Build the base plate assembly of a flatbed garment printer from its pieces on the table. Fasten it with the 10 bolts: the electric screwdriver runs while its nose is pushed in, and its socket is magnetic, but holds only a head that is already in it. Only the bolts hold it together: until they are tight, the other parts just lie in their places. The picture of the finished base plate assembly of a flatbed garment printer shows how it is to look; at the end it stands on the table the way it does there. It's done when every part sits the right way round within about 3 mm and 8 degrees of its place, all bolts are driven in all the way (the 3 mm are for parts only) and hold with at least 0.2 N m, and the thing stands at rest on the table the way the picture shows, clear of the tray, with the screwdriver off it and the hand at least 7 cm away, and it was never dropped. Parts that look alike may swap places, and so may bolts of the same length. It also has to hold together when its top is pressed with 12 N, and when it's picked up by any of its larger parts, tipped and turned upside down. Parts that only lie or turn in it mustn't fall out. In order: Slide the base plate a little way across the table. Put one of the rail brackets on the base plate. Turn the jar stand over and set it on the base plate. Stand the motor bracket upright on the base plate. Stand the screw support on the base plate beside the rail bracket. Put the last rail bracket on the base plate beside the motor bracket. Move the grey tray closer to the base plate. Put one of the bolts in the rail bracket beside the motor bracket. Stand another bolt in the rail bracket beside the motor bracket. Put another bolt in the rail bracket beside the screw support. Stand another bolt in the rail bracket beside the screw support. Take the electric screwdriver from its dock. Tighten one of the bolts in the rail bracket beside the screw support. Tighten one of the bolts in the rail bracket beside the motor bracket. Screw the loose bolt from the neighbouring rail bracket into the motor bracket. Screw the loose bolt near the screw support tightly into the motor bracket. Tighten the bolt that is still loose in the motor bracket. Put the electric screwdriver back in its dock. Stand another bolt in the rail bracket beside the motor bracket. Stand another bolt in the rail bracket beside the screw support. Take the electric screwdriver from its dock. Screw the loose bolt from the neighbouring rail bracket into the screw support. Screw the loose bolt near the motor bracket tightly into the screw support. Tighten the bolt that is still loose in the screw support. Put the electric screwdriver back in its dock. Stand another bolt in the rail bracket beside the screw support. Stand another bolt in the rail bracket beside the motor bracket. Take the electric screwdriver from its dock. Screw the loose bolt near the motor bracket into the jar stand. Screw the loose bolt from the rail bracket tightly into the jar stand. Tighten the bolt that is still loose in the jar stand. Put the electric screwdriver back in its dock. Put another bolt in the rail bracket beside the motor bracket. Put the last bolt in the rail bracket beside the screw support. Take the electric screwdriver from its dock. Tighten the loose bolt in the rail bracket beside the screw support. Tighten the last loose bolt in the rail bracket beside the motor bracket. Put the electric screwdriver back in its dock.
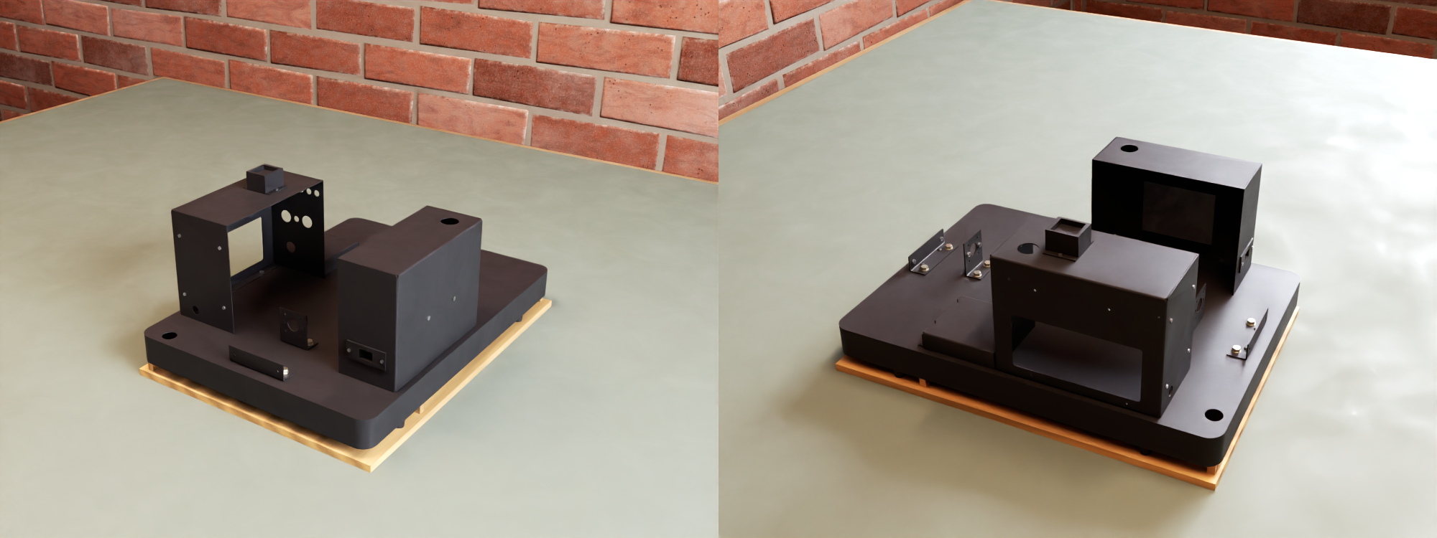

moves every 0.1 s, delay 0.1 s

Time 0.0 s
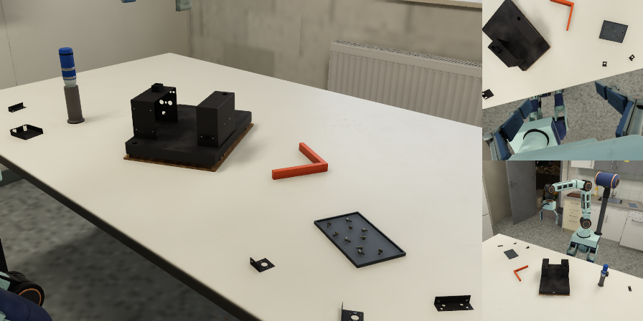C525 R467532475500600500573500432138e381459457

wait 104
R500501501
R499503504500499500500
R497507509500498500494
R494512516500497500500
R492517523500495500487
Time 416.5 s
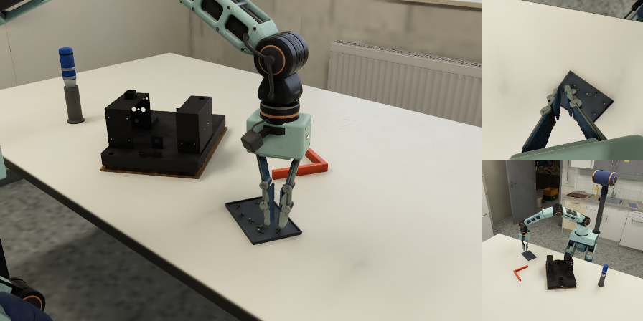C525 R520616443500600500405500531012e449505476

R499497506500491500500
R498497511500484500500
R497497516500477500500
R497498521500471500500
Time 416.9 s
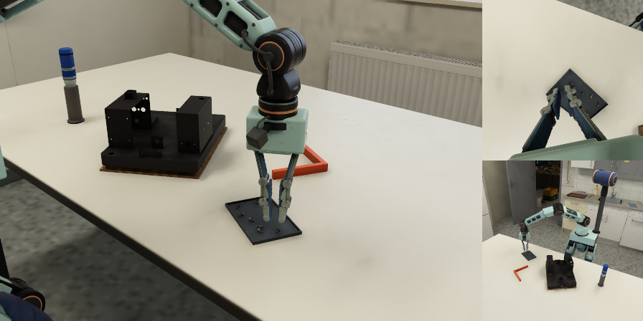C525 R519614447500600500400500510012e448503477

R496500524500467500500
R496500525500464500500
R495500524500464500500
R496500524501465500500
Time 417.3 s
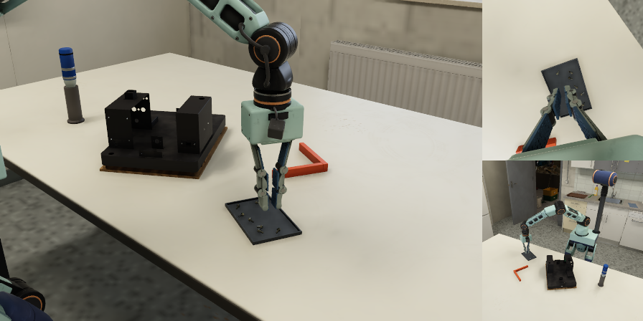C525 R517614458500600499409500458012e445499479

R496501523501467500500
R496501521500471500500
R497502517500478500500
R498503512500486500500
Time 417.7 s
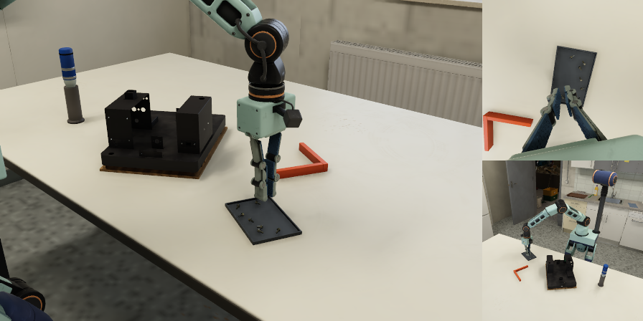C525 R515615468501600500438500422012e443496480

R499502507500492500500
R499501503500496500500
hold
hold
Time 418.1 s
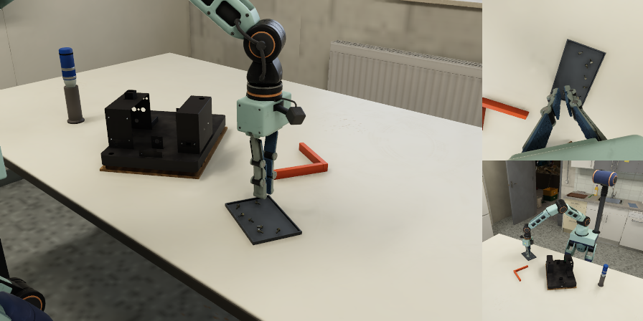C525 R515616469501600500442500419012e443496480

hold
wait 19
R500500500500499500500
R499502501500496500500
R498505502500492500500
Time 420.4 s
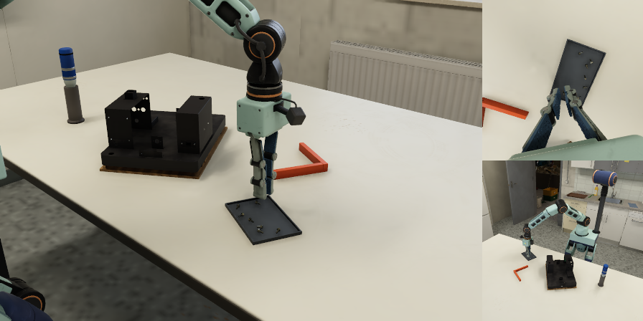C525 R515616469501600500444500417012e443496480

R497509503500488500500
R497511503500487500500
R498511503500490500500
R499510502500494500500
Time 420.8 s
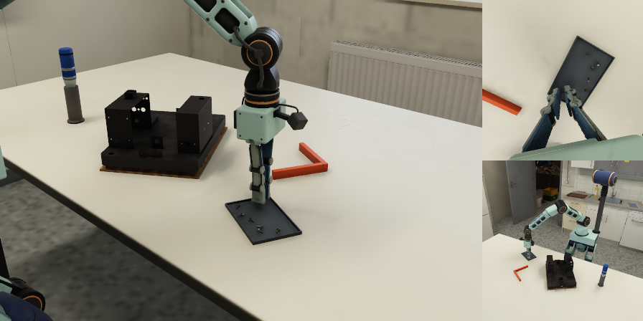C525 R513620470500600500459500409012e444497479

R500507500500497500500
R501503499
hold
hold
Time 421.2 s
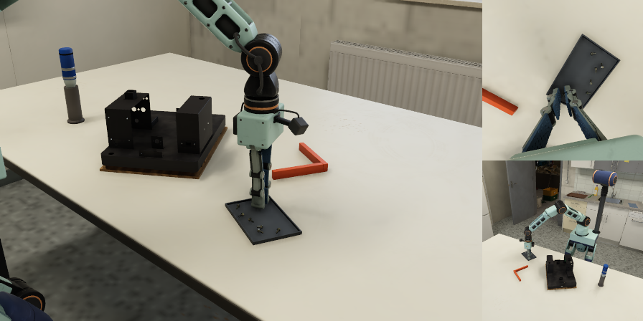C525 R513622470500600500462500408012e445498479

R500502500
hold
R500502500500500500494
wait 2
R500498500
